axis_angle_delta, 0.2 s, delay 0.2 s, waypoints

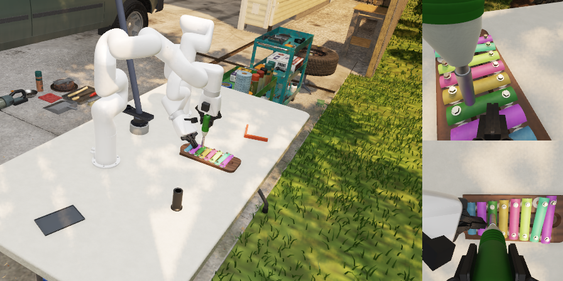R 383 2 192, -8 10 -99, 100 4 -7, 36. L 331 -3 49, 78 -26 -56, -31 -95 1, 0. Camera 1058 -1475 1010, -35 80 -49, 88 46 12

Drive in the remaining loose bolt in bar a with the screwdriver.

right position: 0.5 1.3 0.0; rotation: 0.69 0.72 0.00 2.5; gripper: 2.6
left position: 0.0 0.3 -0.4; rotation: 0.77 0.60 0.23 0.6; gripper: 0.1
